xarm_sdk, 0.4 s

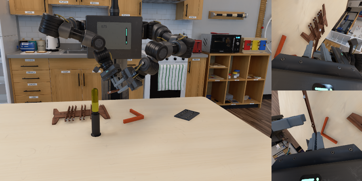R 441 33 185, 38 47 -80, -39 -70 -60, 3. L 506 30 201, -40 -67 -62, -38 -49 78, 26. Base. Camera 1627 39 503, -96 7 -27, 6 100 2
right.set_servo_cartesian([440.9, 32.9, 184.6, -143.3, -4.6, -32.6])
right.set_gripper_position(25)
left.set_servo_cartesian([506.5, 30.3, 201.1, 128.3, -3.5, -33.7])
left.set_gripper_position(199)
base.move(0.0, 0.0, 0.0)

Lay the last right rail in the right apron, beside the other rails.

right.set_servo_cartesian([407.7, -11.0, 143.2, -156.1, -8.0, -20.8])
right.set_gripper_position(0)
left.set_servo_cartesian([516.3, 93.1, 209.6, 137.3, -3.2, -34.6])
